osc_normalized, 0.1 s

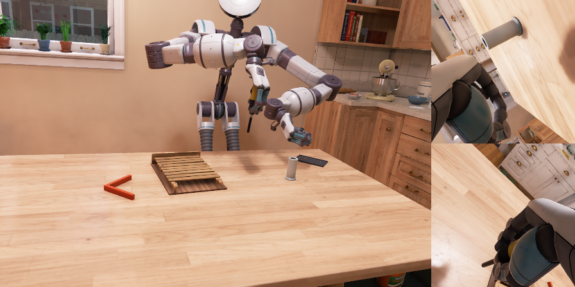R 791 -146 293, -11 -17 -98, 99 0 -11, 20, tips 21 39 153, 33 78 155, 9 80 154. L 772 167 141, 52 81 -27, -78 58 23, 0, tips 24 -50 133, 28 -65 135, 9 -56 79. Base. Camera 2050 -702 539, -91 30 -29, 29 96 8

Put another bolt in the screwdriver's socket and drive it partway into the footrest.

[0.011, 0.141, 0.028, 0.011, 0.007, -0.029, 0.92, 0.000, 0.000, 0.000, 0.000, 0.000, 0.000, 0.000, 0.000, 0.000, 0.007, -0.022, 0.018, -0.022, -0.097, -0.044, 1.00, 0.000, 0.000, 0.000, 0.000, 0.000, 0.000, 0.000, 0.000, 0.000, 0.000, 0.000, 0.000]
